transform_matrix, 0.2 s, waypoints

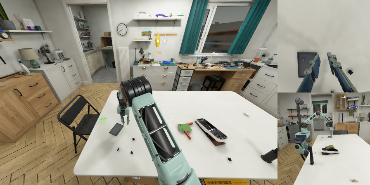R 547 259 67, -1 -1 -100, -11 -99 1, 26. Base. Head 1 33. Camera 9 136 725, 84 1 -54, 1 -100 0
matrix: 0.994 -0.108 -0.006 0.547 -0.108 -0.994 -0.011 0.259 -0.004 0.011 -1.000 0.067; gripper: 0.026
base: 0.000 0.000 0.000
head: 0.015 0.574

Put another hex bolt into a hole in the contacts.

matrix: 0.969 -0.245 -0.007 0.544 -0.245 -0.969 -0.001 0.307 -0.006 0.003 -1.000 0.066
head: 0.015 0.573
